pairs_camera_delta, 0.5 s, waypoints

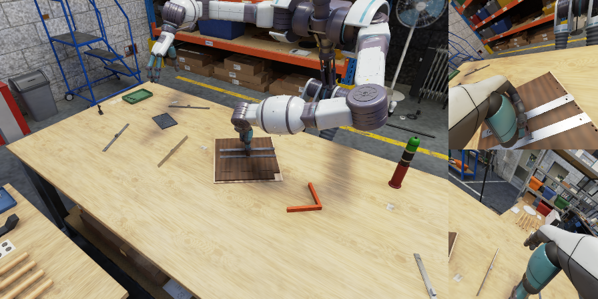R -258 -337 1271, 2 80 60, -57 50 -65, 119, tips 21 -13 152, 30 130 154, 6 130 154. L 108 -11 1353, 12 85 52, 11 51 -85, 0, tips 24 -45 134, 28 -67 135, 9 -56 79. Base. Camera 844, -3 -80 -60

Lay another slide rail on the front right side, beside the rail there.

R: position x=+0 y=+0 z=+0 thumb thumb_x=+0 thumb_y=+0 thumb_z=+0 index index_x=+0 index_y=+0 index_z=+0 middle middle_x=+0 middle_y=+0 middle_z=+0 | L: position x=+0 y=+6 z=+3 rotation rx=-0.1 ry=-0.1 rz=+0.1 thumb thumb_x=+2 thumb_y=-8 thumb_z=-4 index index_x=+1 index_y=+6 index_z=-3 middle middle_x=+0 middle_y=+1 middle_z=+1 | base forward=+0 left=+0 turn_left=+0.0
